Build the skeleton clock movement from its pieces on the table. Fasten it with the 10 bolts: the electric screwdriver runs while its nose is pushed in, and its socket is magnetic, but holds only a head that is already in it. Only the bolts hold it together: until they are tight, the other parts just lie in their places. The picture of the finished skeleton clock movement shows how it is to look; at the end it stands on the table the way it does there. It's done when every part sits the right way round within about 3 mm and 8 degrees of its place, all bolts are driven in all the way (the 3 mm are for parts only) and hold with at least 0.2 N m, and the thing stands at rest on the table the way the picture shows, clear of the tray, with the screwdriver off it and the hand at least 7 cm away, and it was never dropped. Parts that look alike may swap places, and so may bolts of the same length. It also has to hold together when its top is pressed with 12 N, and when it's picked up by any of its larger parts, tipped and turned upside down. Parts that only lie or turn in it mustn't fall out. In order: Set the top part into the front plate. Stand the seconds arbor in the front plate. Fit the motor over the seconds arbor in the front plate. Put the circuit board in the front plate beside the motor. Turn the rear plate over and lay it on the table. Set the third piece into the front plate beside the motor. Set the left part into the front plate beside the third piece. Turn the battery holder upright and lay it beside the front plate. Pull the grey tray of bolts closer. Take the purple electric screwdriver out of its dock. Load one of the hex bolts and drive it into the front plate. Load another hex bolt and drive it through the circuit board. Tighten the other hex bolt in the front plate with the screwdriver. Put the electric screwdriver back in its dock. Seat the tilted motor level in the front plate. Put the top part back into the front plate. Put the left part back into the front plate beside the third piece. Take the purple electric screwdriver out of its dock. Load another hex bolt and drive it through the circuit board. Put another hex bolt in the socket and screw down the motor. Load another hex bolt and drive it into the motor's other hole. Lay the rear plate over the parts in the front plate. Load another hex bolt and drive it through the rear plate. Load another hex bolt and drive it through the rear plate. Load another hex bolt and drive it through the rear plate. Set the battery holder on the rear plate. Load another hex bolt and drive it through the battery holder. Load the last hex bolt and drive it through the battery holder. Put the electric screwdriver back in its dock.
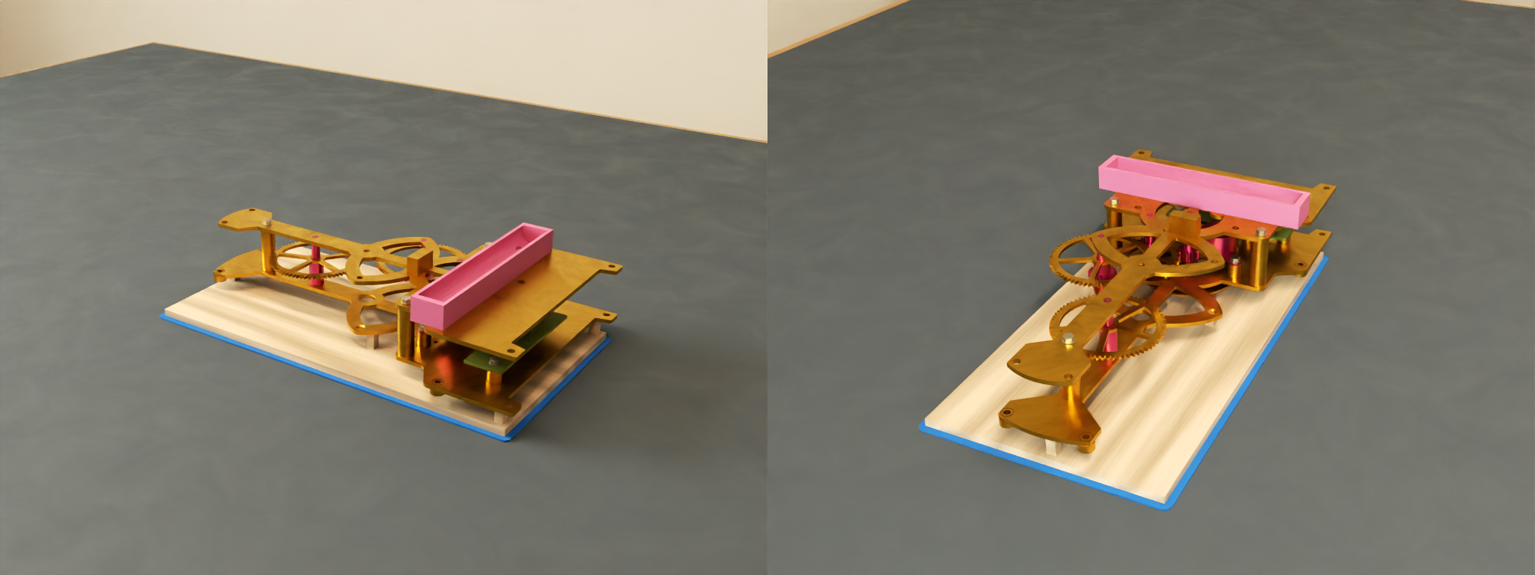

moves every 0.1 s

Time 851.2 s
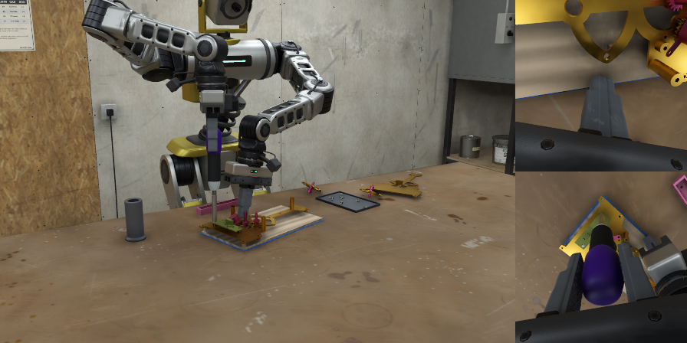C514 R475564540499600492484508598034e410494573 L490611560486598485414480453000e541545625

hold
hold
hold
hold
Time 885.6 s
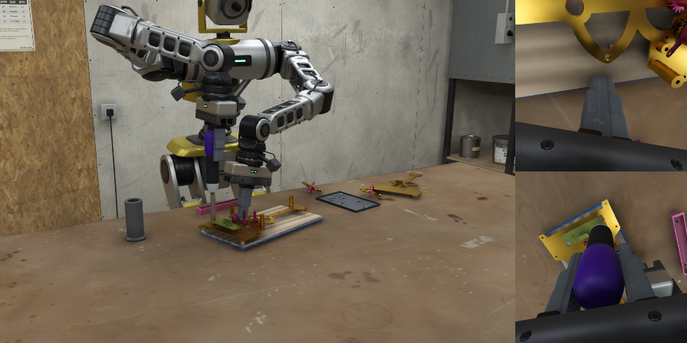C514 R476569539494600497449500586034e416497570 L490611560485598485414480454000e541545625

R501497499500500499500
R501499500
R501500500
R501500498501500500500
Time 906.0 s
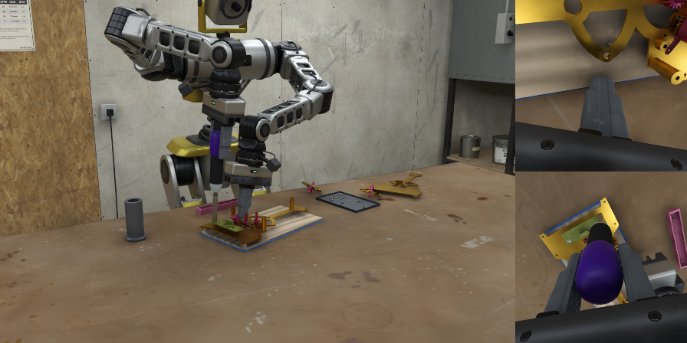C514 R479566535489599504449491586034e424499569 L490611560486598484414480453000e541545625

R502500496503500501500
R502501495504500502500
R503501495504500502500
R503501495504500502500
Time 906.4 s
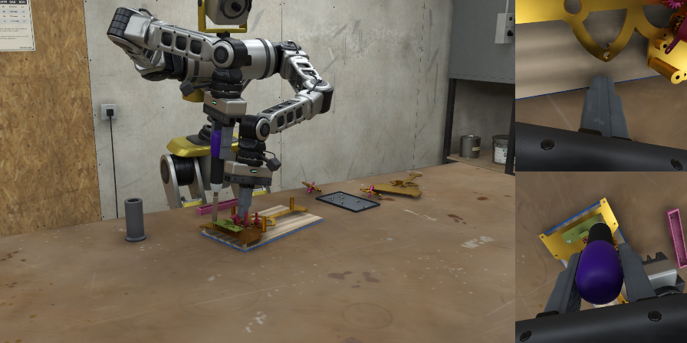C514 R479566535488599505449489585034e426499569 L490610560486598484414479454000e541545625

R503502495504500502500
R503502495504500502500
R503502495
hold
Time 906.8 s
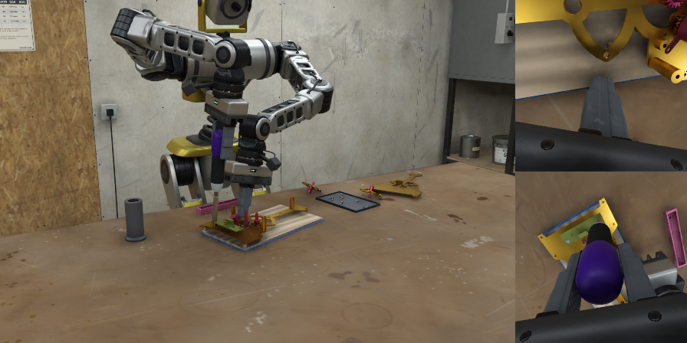C514 R480566534486599506449487585034e428499569 L490610560486598484414479454000e541544625

R502502495503500501500
R502503495
hold
hold
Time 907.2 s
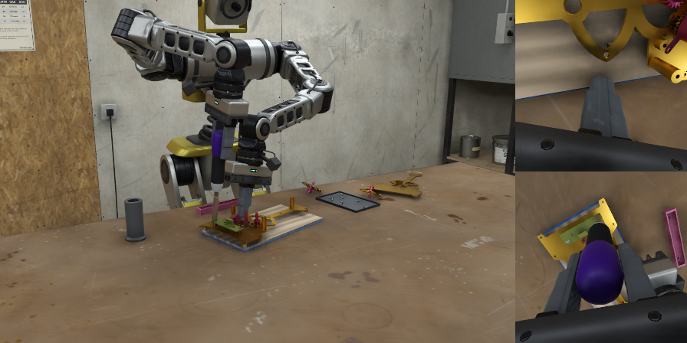C514 R480566534486599507449487585034e428500569 L490610560486598483414479454000e541544625

hold
hold
R502502495
hold
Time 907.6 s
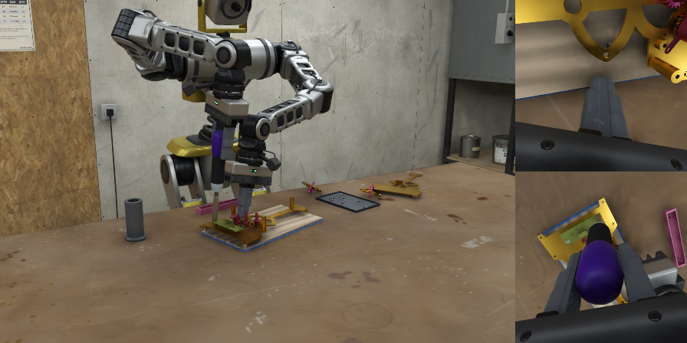C514 R480566534486599507449487585035e428500569 L490610560486598484414479454000e541545625

hold
R502502496
hold
hold
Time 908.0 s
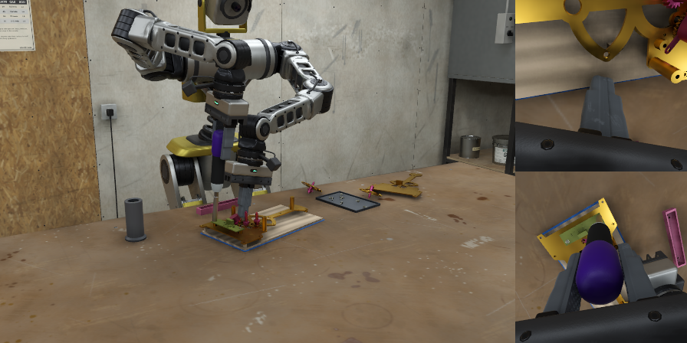C514 R480566534486599507449487585035e428500569 L490610560486598484414480454000e541545625

R502503496
R502502496
hold
L502514502
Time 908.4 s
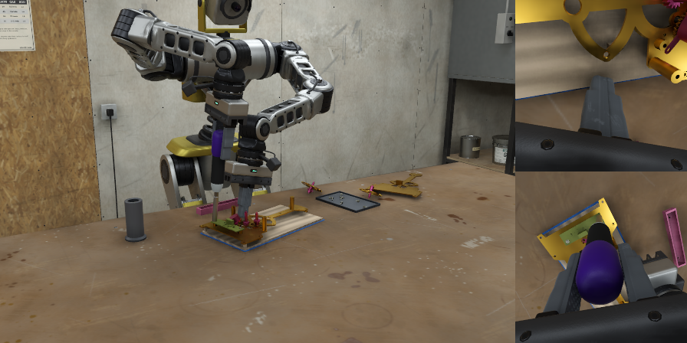C514 R480566534486599507449487585034e428500569 L490610560486598484414480454000e541545625

hold
hold
hold
hold
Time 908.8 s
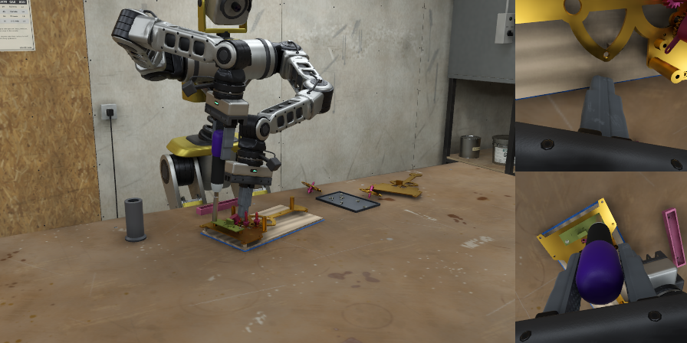C514 R480566534486599507449486585035e428500569 L490610560486598483414479454000e541545625

hold
hold
hold
hold
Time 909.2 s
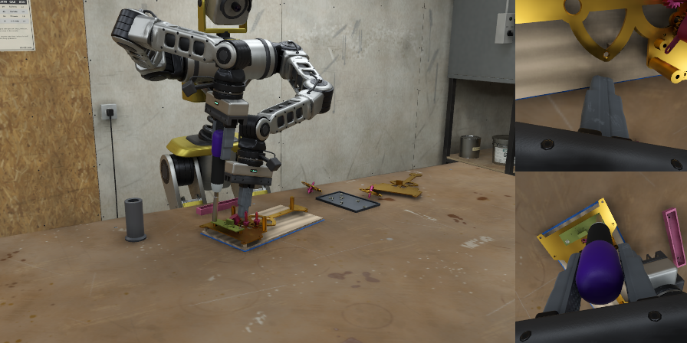C514 R480566534486599507449487585035e428500569 L490610560486598483414479454000e541545625

hold
hold
hold
hold
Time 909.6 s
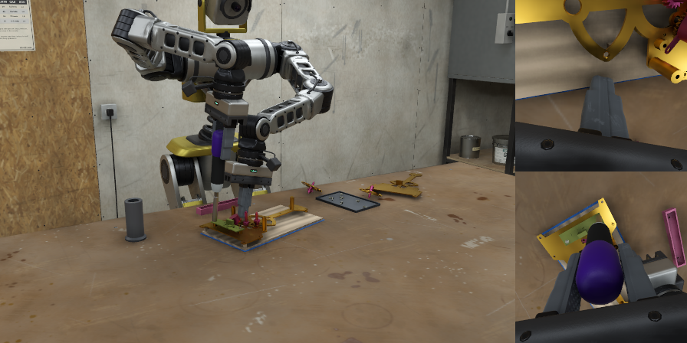C514 R480566534486599507449487585035e428500569 L490610560486598483414479454000e541545625

hold
R502503495
R502501495
hold
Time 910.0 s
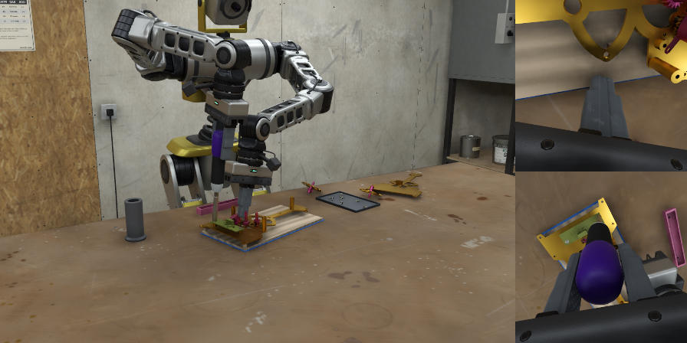C514 R480566534486599507449487585034e428500569 L490610560486598483414479454000e541545625

hold
R502502496
hold
hold
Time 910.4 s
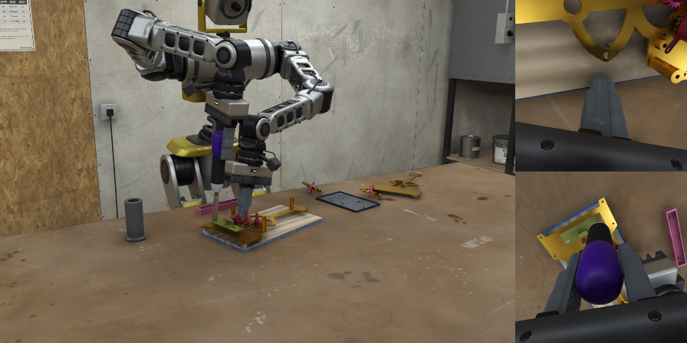C514 R480566534486599507449487585035e428500569 L490610560486598483414479454000e541545625

hold
hold
hold
hold
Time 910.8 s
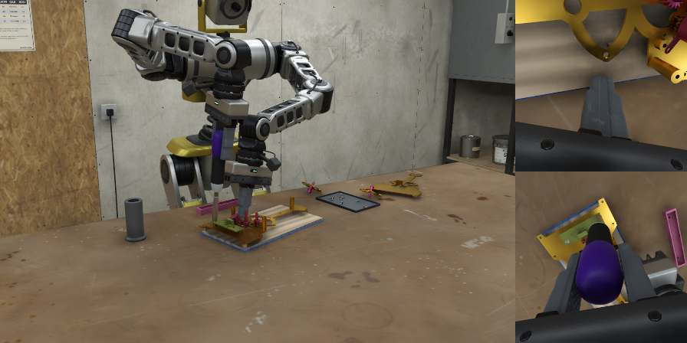C514 R480566534486599507449487585034e428500569 L490610560486598483414479454000e541545625

hold
hold
hold
hold
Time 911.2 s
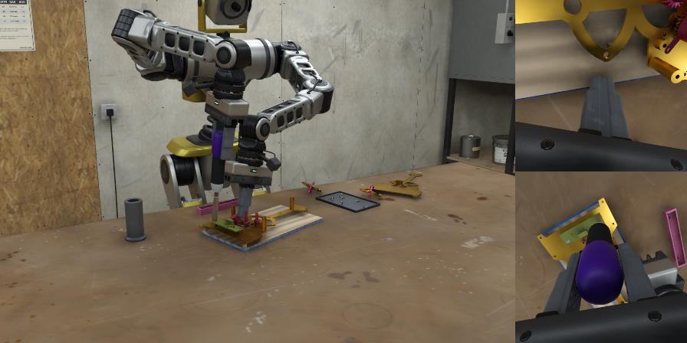C514 R480566534486599507449487585035e428500569 L490610560486598483414479454000e541545625

R502503496
R502502495
hold
hold
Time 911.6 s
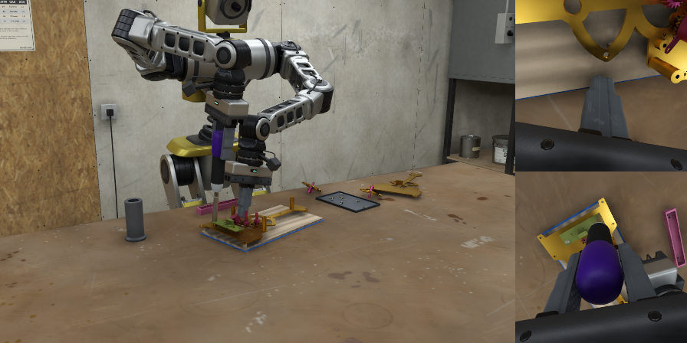C514 R480566534486599507449487585035e428500569 L490610560486598483414479454000e541545625

R502502496
hold
hold
hold
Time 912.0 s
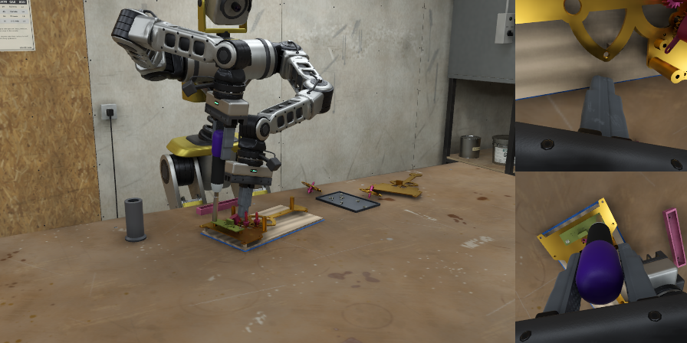C514 R480566534486599507449487585035e428500569 L490610560486598483414479454000e541545625

hold
R501502496502500500500
R499502498501500499500
R498502499499500498500
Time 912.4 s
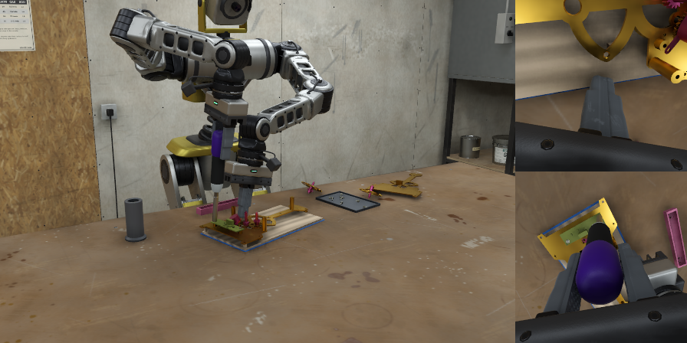C514 R479566535487599506449488585034e427499569 L490611560485598483414479454000e541545625

R497502499499500498500
R497501500499500498500
R496501501498500498500
R496501502498500498500
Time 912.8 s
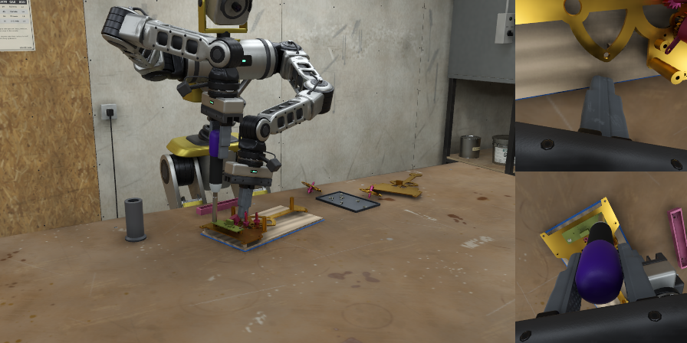C514 R478566535491600503449493586034e422498569 L490611560485598484414479454000e541545625

R496501502499500498500
R497501502499500499500
R498501502499500499500
hold
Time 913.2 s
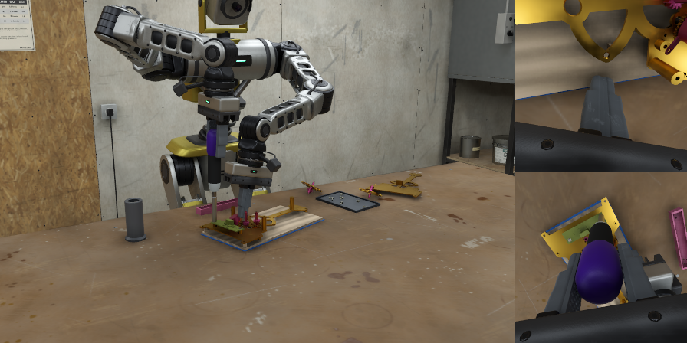C514 R477566536494600500449497586034e418498570 L490611560485598484414479454000e541545625

hold
hold
hold
hold
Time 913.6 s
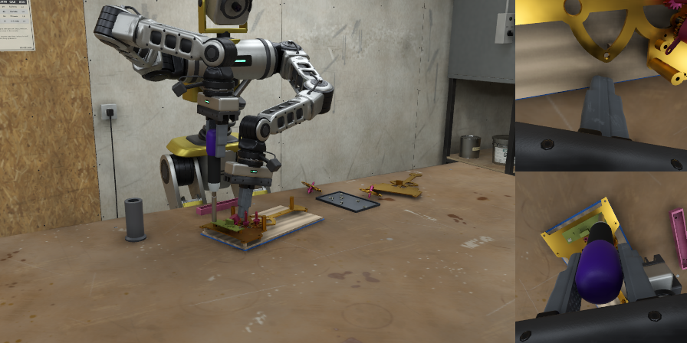C514 R477566537494600500449497586033e418497570 L490611560485598484414479454000e541545625

hold
hold
hold
hold
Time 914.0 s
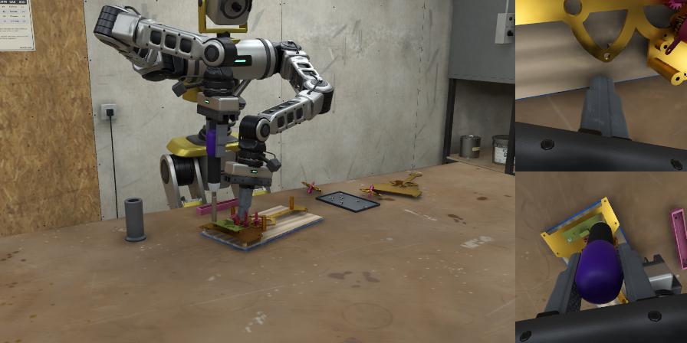C514 R477566537494600500449497586034e418497570 L490611560485598484414479454000e541545625

hold
hold
hold
hold
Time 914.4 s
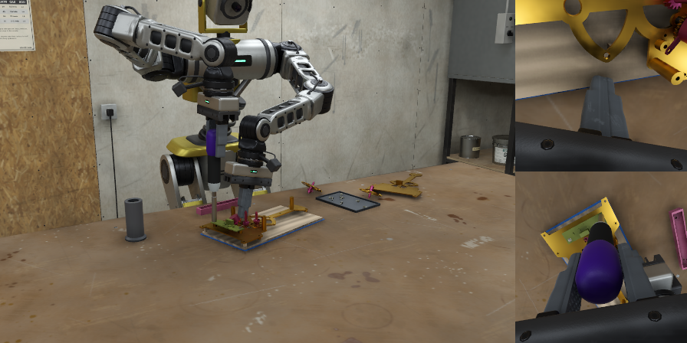C514 R477566537494600500449497586034e418497570 L490611560485598484414479454000e541545625

hold
hold
hold
hold
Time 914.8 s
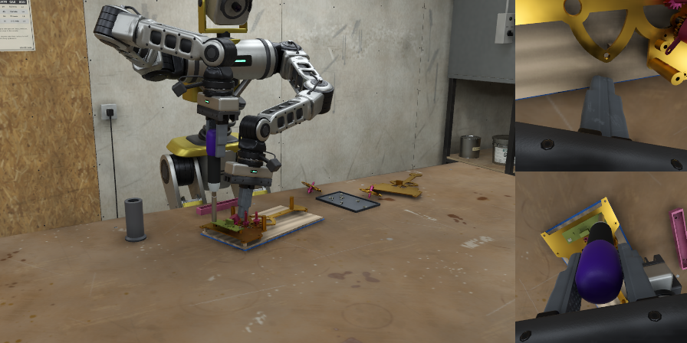C514 R477566537494600499449497586034e418497570 L490611560485598484414479454000e541545625

hold
hold
hold
hold
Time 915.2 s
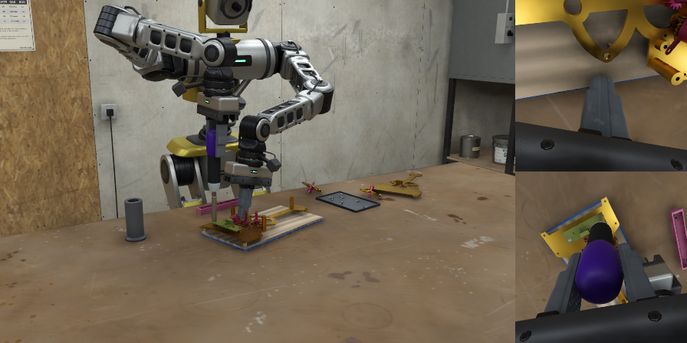C514 R477566537494600499449497586034e418497570 L490611560485598484414479454000e541545625

hold
hold
hold
hold
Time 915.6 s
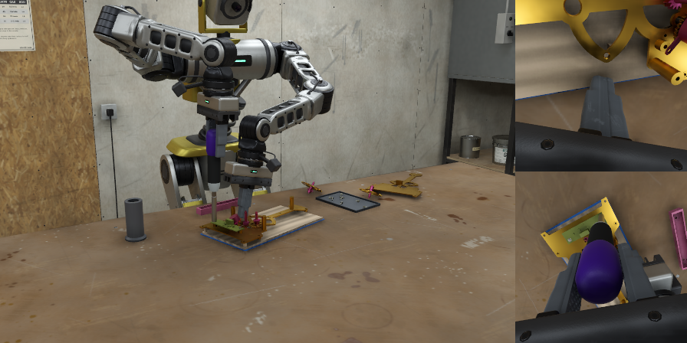C514 R477566537494600500449497586034e418497570 L490611560485598484414479454000e541545625

hold
hold
hold
hold
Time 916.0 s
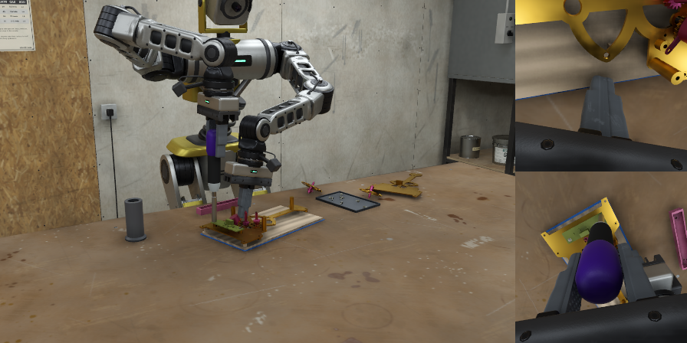C514 R477566537494600499449497586034e418497570 L490611560485598484414479454000e541545625

hold
hold
hold
hold
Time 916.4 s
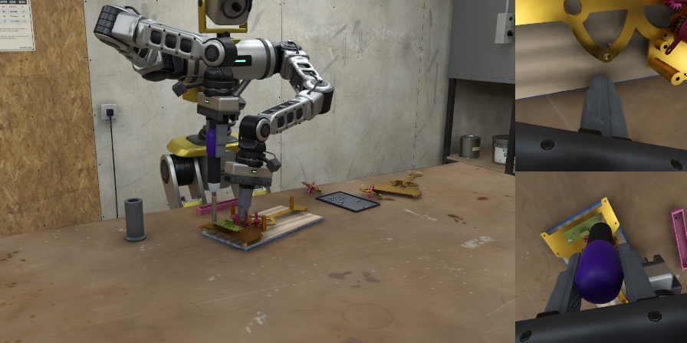C514 R477566537494600499449497586034e418497570 L490611560485598484414479454000e541545625

hold
hold
hold
hold
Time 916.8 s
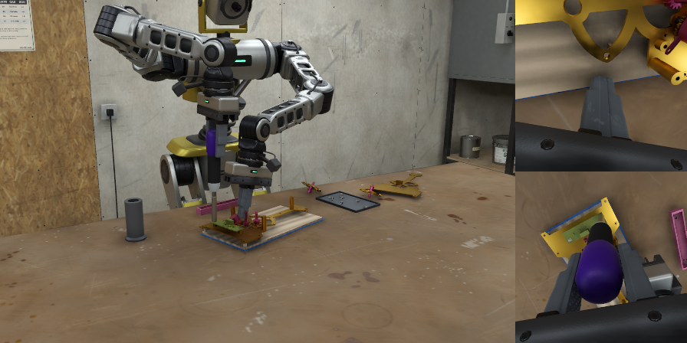C514 R477566537494600499449497586034e418497570 L490611560485598484414479454000e541545625

hold
hold
hold
hold
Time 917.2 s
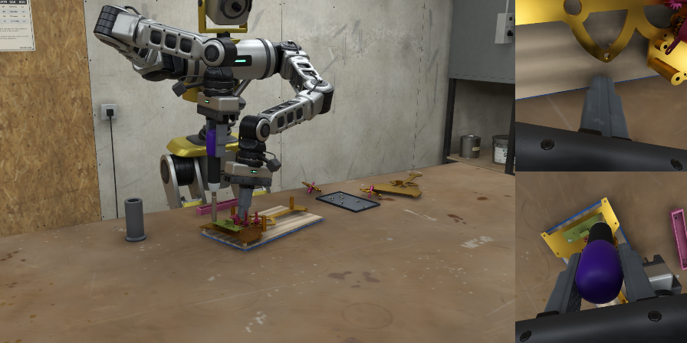C514 R477566537494600499449498586034e418497570 L490611560485598484414479454000e541545625

hold
hold
hold
hold
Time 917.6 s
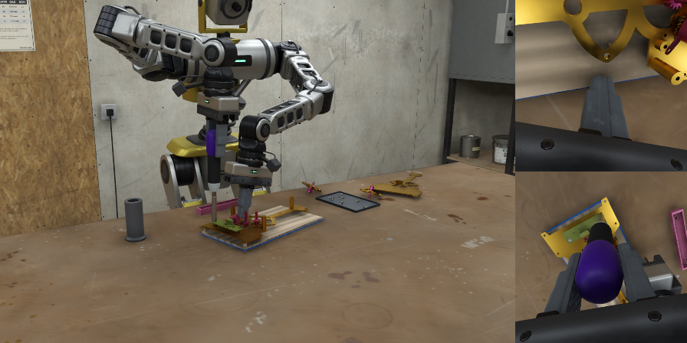C514 R477566537494600499449498586034e418497570 L490611560485598484414479454000e541545625

hold
hold
hold
hold
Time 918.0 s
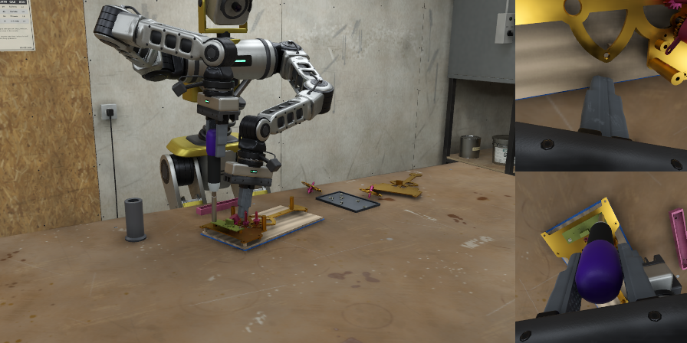C514 R477566537494600499449497586034e418497570 L490611560485598484414479454000e541545625

hold
hold
hold
hold
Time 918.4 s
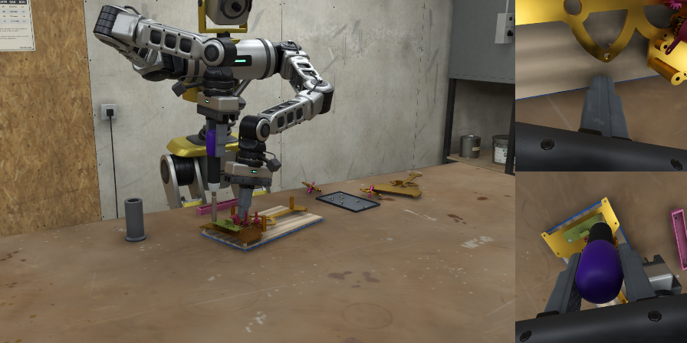C514 R477566537494600499449498586034e418497570 L490611560485598484414479454000e541545625

hold
hold
hold
hold
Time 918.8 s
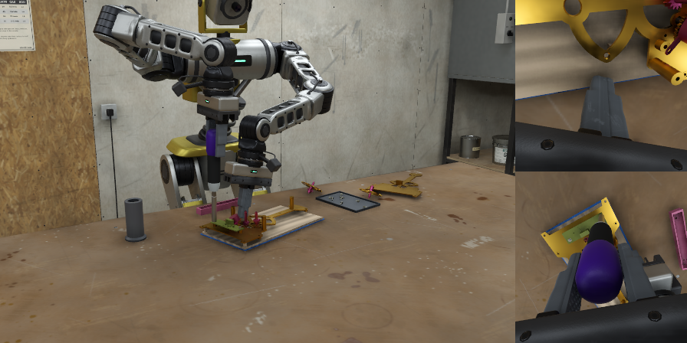C514 R477566537494600499449498586034e418497570 L490611560485598484414479454000e541545625

hold
hold
hold
hold
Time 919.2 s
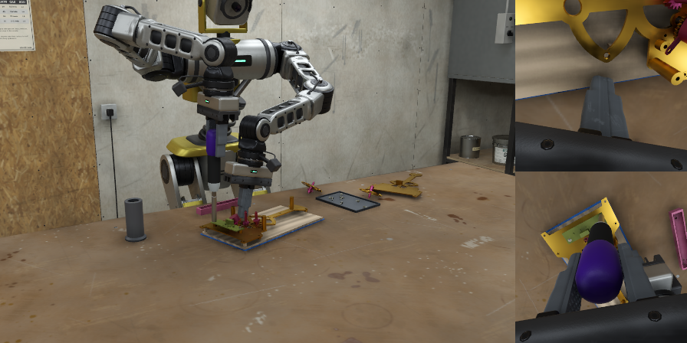C514 R477566537494600499449497586034e418497570 L490611560485598484414479454000e541545625

hold
hold
hold
hold
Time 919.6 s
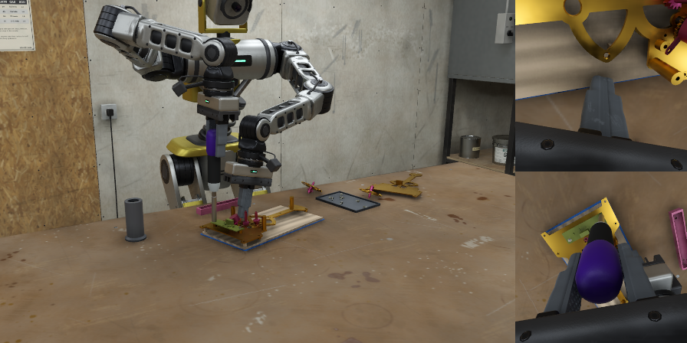C514 R477566537494600499449497586034e418497570 L490611560485598484414479454000e541545625

hold
hold
hold
hold
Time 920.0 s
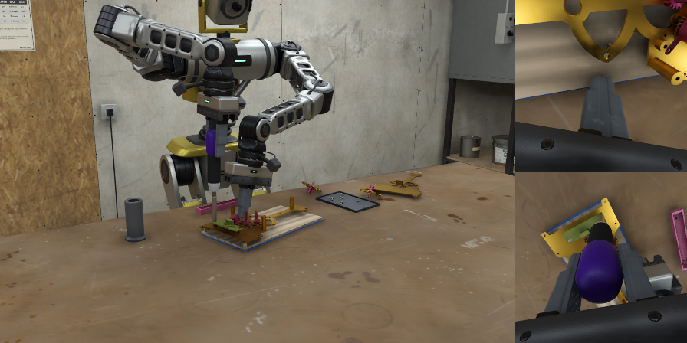C514 R477566537494600499449498586034e418497570 L490611560485598484414479454000e541545625

hold
hold
hold
hold
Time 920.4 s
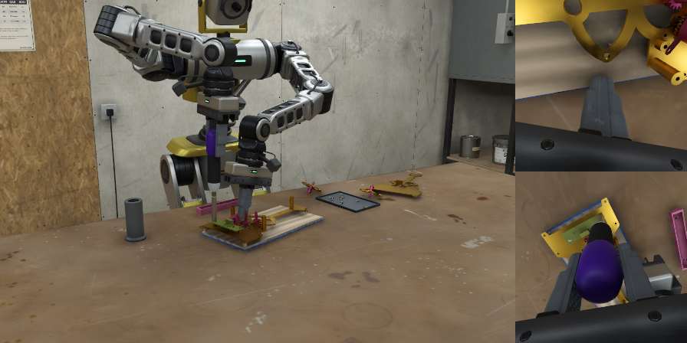C514 R477566537494600499449498586034e418497570 L490611560485598484414479454000e541545625

hold
R500499500500500500500
R501497499
hold
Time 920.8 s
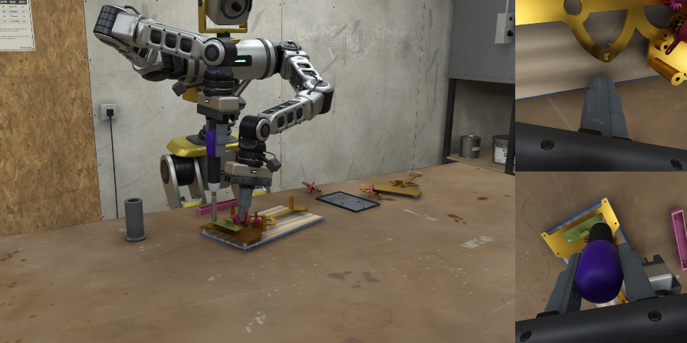C514 R477566537494600499449498586034e418497570 L490611560485598484414479454000e541545625

R501497499500498500500
R500496500500481500500
R499496502500461499500
R499496502500451499500e491499501
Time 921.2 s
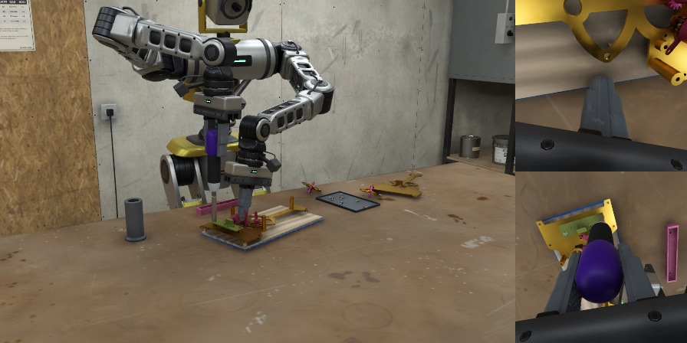C514 R477566537495600498426498567034e416498570 L490611560485598484414479454000e541545625

R499496502500449500500
R499497501499449500500
R498497501499449500500
R498497500499449500500
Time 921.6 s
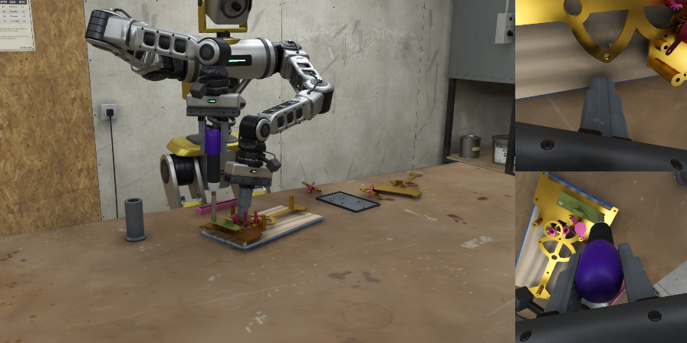C514 R476566538498600495400498497034e412500570 L490611560485598484414480454000e541544625

R498497499499451500500
R498497499499468500500
R499497499499488500500
hold
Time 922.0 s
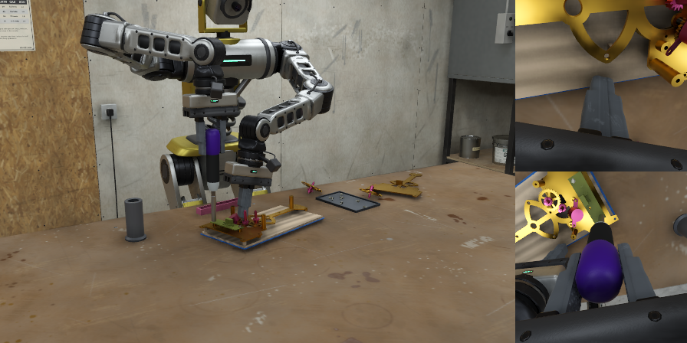C514 R475566538501600496412499452034e409502570 L490611560485598484414479454000e541544625

hold
hold
hold
hold
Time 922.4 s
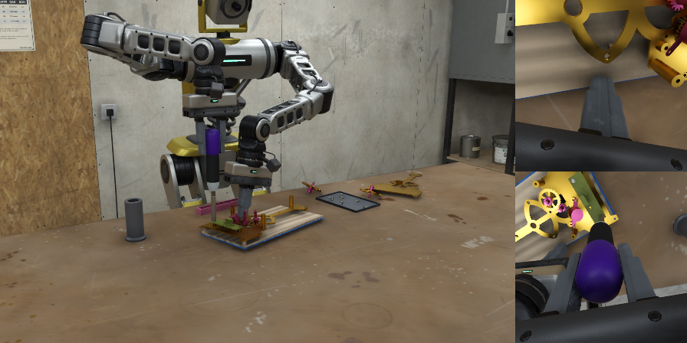C514 R475566538501600496412499452034e409502570 L490611560485598484414479454000e541544625

hold
hold
hold
hold
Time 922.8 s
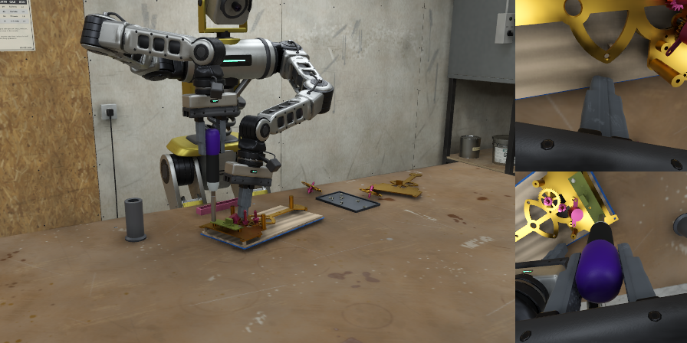C514 R475566538501600496412499452034e409502570 L490611560485598484414479454000e541544625

hold
hold
hold
hold
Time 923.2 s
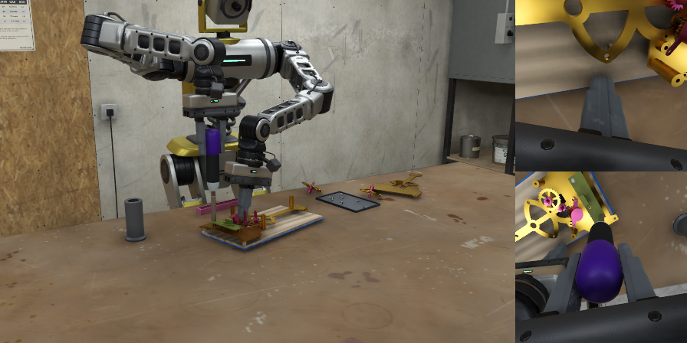C514 R475566538501600496412499452034e409502570 L490611560485598484414479454000e541544625

hold
hold
hold
hold
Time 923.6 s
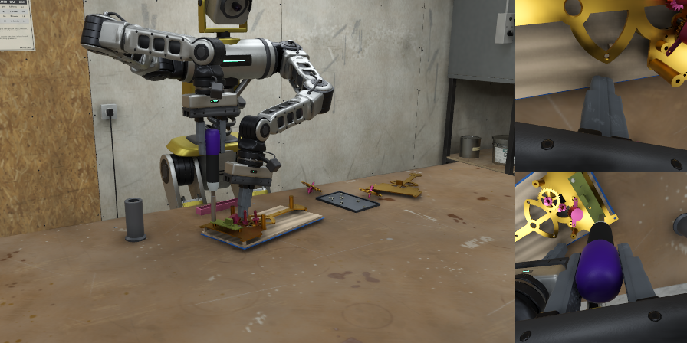C514 R475566538501600496412499452034e409502570 L490611560485598484414479454000e541544625

hold
hold
hold
hold
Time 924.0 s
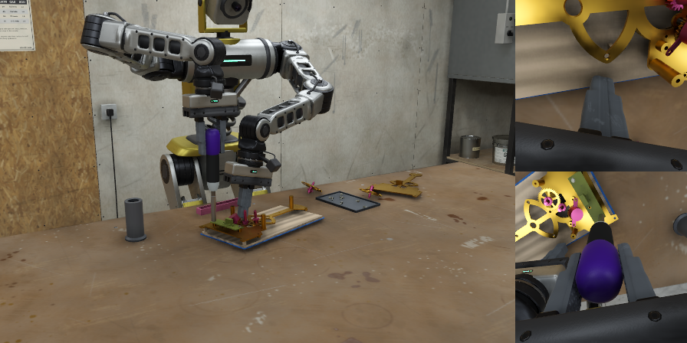C514 R475566538501600496412499452034e409502570 L490611560485598484414479454000e541544625

hold
hold
hold
hold
